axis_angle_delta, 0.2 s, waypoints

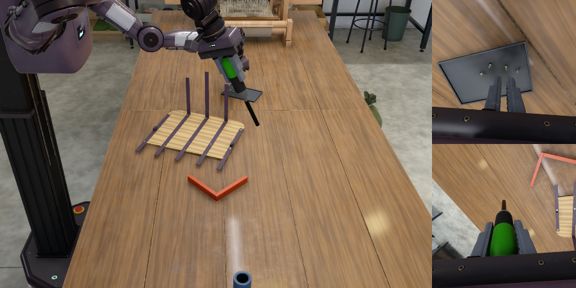R 582 -273 1145, 42 0 -91, -79 50 -36, 30. L 619 363 802, 6 6 -100, -70 71 0, 8. Base. Camera 532 -1312 1655, 0 82 -57, 100 0 0

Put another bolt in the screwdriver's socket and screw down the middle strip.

right position: 0.0 0.0 0.1; rotation: -0.03 -1.00 -0.02 0.2; gripper: 0.0
left position: 0.0 0.0 0.0; gripper: 0.9
base: 0.0 0.0 0.0
